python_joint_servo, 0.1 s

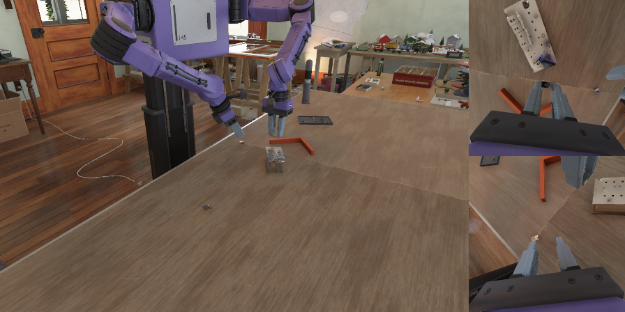R joints 83 35 57 118 46 34 28, 350 8 77, 7 54 -84, 89 -41 -19, 37. L joints 92 24 59 95 70 70 -25, 471 79 87, 0 0 -100, -97 -25 0, 23. Torso joints 816. Base. Camera 1161 -746 524, -66 60 -45, 67 74 0
right.servo_j([1.447, 0.611, 0.992, 2.066, 0.806, 0.589, 0.497])
right.gripper.move(0.037)
left.servo_j([1.608, 0.418, 1.022, 1.649, 1.230, 1.215, -0.433])
left.gripper.move(0.023)
torso.move(0.816)
base.move(0.000, 0.000, 0.000)

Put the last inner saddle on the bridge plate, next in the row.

right.servo_j([1.501, 0.407, 0.985, 2.016, 0.865, 0.809, 0.515])
left.servo_j([1.584, 0.361, 1.060, 1.549, 1.251, 1.251, -0.290])
left.gripper.move(0.000)
